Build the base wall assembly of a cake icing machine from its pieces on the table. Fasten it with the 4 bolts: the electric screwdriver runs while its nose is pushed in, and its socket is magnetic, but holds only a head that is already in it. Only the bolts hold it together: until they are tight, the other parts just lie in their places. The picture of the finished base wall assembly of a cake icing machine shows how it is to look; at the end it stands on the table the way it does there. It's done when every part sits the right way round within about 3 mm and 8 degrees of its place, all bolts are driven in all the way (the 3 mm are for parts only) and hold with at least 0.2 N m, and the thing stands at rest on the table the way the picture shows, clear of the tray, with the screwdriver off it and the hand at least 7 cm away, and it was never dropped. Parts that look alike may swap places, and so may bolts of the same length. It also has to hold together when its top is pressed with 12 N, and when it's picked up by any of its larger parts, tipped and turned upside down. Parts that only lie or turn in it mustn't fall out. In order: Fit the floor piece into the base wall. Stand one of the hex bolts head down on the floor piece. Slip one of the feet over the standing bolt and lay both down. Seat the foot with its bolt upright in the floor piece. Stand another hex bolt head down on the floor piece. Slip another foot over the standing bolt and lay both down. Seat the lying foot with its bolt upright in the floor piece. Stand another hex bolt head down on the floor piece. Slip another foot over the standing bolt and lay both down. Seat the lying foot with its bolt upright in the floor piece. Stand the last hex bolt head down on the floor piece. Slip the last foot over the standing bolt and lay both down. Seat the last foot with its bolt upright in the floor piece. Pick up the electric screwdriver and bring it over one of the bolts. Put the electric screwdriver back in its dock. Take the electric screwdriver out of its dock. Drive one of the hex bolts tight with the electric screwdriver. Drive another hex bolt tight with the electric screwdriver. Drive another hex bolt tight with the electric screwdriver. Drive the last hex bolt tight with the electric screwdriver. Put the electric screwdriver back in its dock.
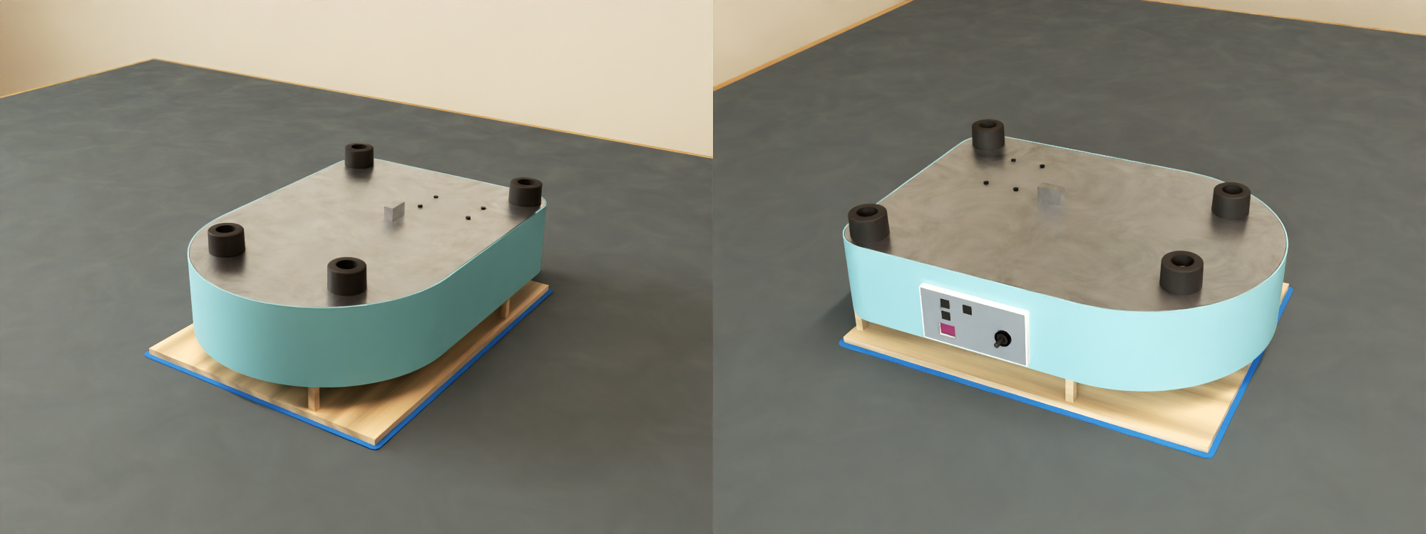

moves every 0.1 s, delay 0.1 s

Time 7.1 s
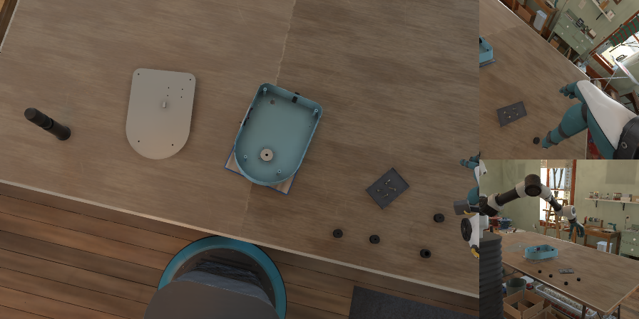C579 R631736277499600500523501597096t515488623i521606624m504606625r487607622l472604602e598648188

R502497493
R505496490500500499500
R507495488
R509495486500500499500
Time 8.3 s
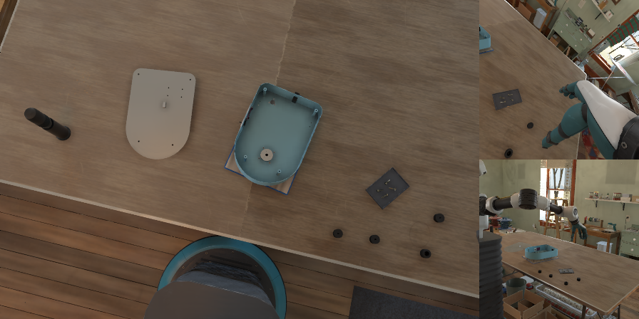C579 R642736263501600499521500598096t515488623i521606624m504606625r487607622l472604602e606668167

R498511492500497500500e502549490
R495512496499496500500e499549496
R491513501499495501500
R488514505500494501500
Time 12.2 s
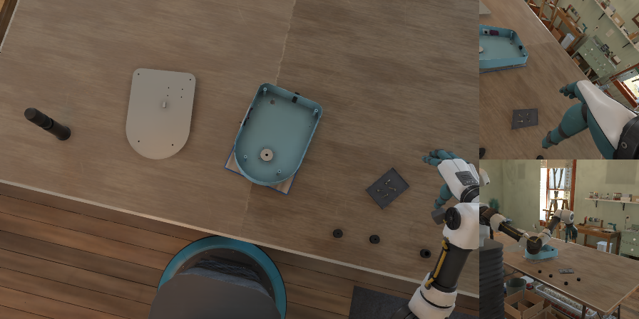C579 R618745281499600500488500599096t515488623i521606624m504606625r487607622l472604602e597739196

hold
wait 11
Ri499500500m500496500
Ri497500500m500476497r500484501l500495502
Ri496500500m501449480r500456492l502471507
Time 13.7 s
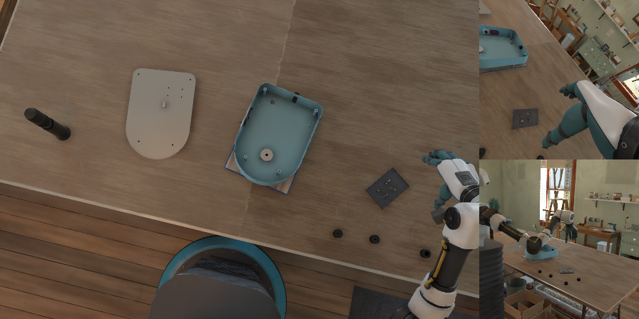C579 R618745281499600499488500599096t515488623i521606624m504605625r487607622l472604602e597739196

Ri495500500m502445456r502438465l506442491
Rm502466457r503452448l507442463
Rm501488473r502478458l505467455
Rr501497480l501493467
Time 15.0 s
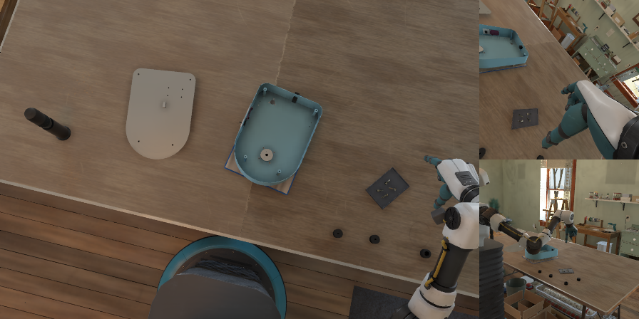C579 R618745281499600499488500599071t515488623i515605624m506544575r490540566l478539560e597739196

R482509509501493499500i500484496
R472517515502489499500t500511499i500487487
R465522520503485499500t500509495i501488485
R460526523503483499500t500511489i501494490
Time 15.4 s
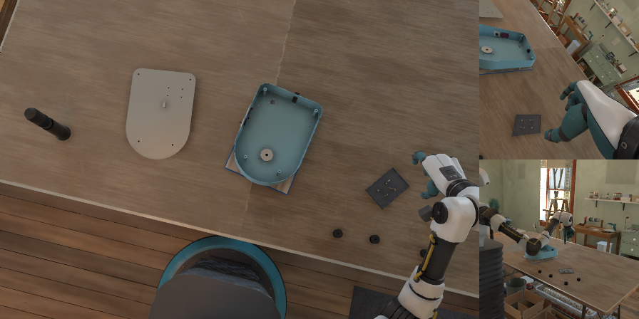C579 R612749285500600501479499598048t515501624i515585619m506544575r490540566l478539560e593743199

R459528523503482499500t501512484i501497495
R459529524503482499500t501509488i500502500
R460529524503482499500t499504501i500495497m500500499r500500499l501500499
R460529525503483499500t500509503i502488495m500500497r500500497l501500497
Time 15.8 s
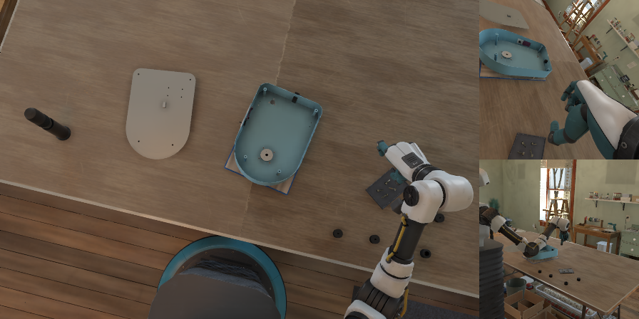C579 R594762296500600505453495588029t517516609i516578609m506544575r490540566l478539560e582753208

R460529524503483499500t500509502i502487496
R460528523503483499500t501515494i502487496m500500497r500500497l501500497
R461527523503482499500t500510492i501492498m500500497r500500497l501501497
R462525522503483499500t501508492i501493499m500500497r500500497
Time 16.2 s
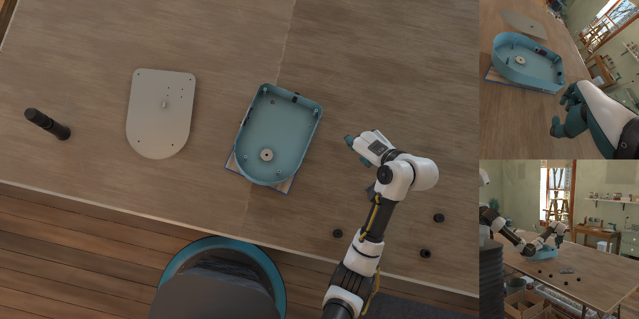C579 R581773305499600509436493576013t516526611i518564604m506544571r490540563l479539557e567758219

R465524520503485499500t501506494i501493500m500500497r500500497l500500498
R478521512502491499500t501502498i500498502m500500497r500500497l500500498
R490516505501496500500t500493503i498509505m500500503r500500503l500500502
R498509500l500500503
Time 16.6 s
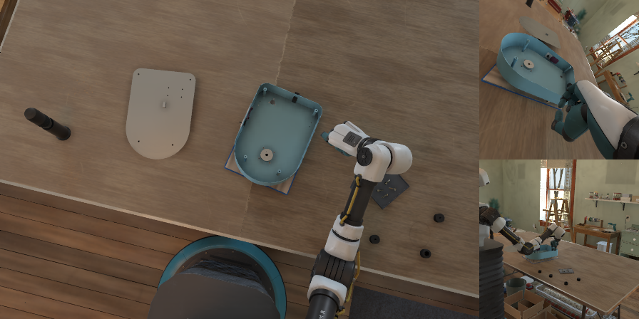C579 R568784313498599512421491561000t518535603i519557604m506544567r490540559l479539554e557759226

hold
Rm500500502r500500502l500500502
Rm500500503r500500502l500500502
Rm500500503
Rr500500502l500500502 B500503504
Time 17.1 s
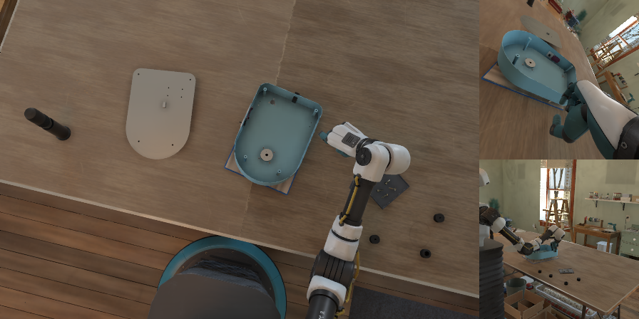C579 R568786313498599512421491561012t517527607i517567608m506543573r490540565l479539558e556759226

B501511516
B501523534
B501533550
B501539558
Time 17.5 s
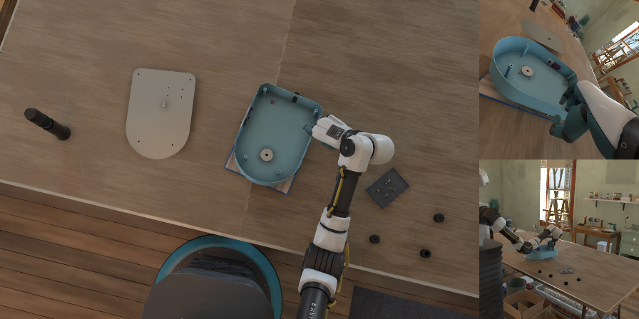C579 R557786319497599512418490557013t517527607i517567608m506543574r490540566l478539559e549759231

B501540559
B501536553
B501527540
B501515522
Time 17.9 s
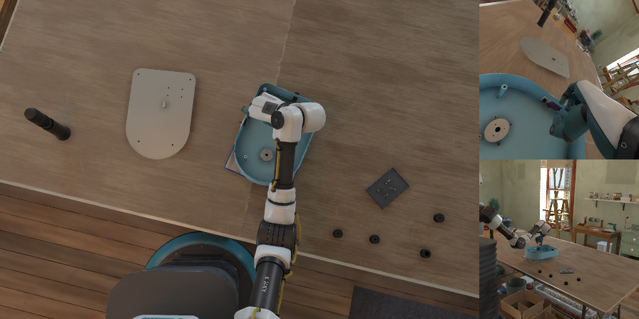C579 R511786335496599511409491541013t517527607i517567608m506543574r490540566l478539560e524759246

B501508513
B504512520
B507523537
B510533551
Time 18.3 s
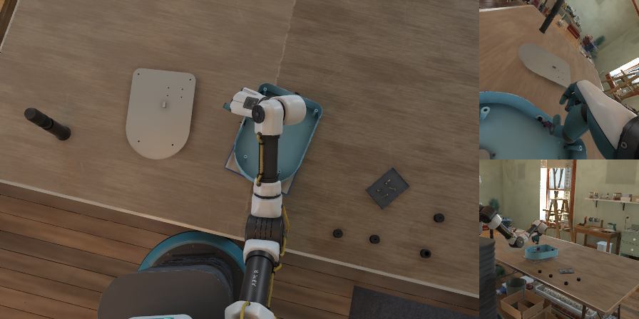C579 R499786338494599511407490535013t517527607i517567608m506543574r490540566l478539560e514759250

B512539559
B512539560
B510533552
B508524539
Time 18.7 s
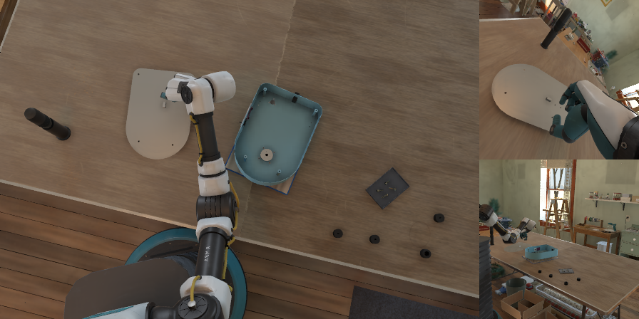C579 R452786348493599510402491519013t517527607i517567608m506543574r490540566l478539560e486759263

B504512519
hold
hold
hold
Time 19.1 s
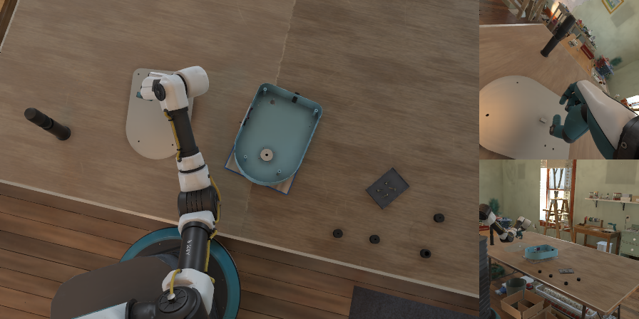C579 R441786348492599510401491514013t517527607i517567608m506543574r490540566l478539560e475760267

hold
hold
hold
hold
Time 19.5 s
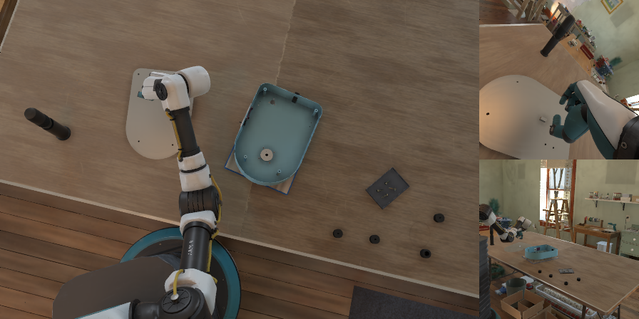C579 R441786349492599509401491514013t517527607i517567608m506543574r490540566l478539560e475759267

hold
hold
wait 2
R499499499
R499506498
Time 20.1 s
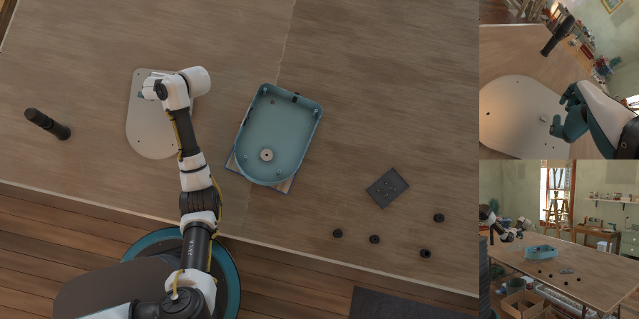C579 R441786348492599509401491514013t517527607i517567608m506543574r490540566l478539560e475759267

R499514498
R499525497
R499531497
R498530496
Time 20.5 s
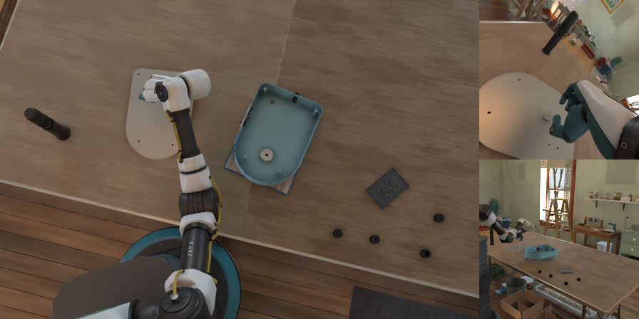C579 R441790348492599509401491514013t517527607i517567608m506543574r490540566l478539560e474760266

R498521498
R499510499
hold
hold
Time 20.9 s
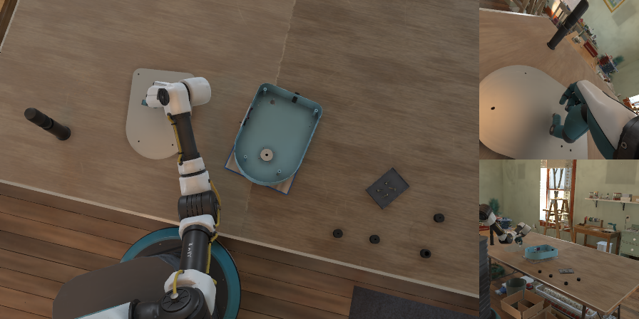C579 R440802348492599509401491514013t517527607i517567608m506543574r490540566l478539560e474762264

hold
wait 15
R499500501
R499504505
R499507508
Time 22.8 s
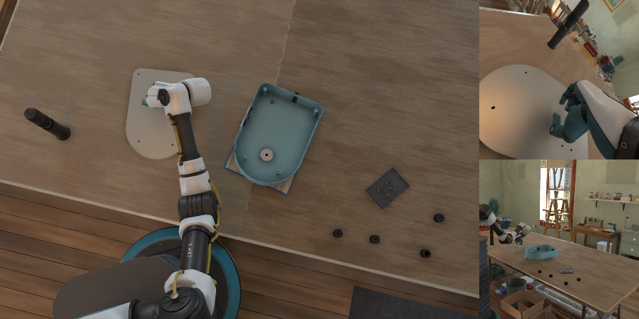C579 R441802348492599509401491514013t517527607i517567608m506543574r490540566l478539560e474762264

R499508508501500500500
R499508505
R499508502
R500506501
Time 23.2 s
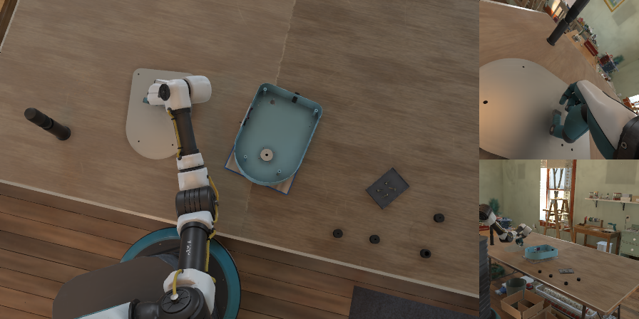C579 R440806351492599510401491514013t517527607i517567608m506543574r490540566l478539560e472759267

hold
hold
R499498498
hold
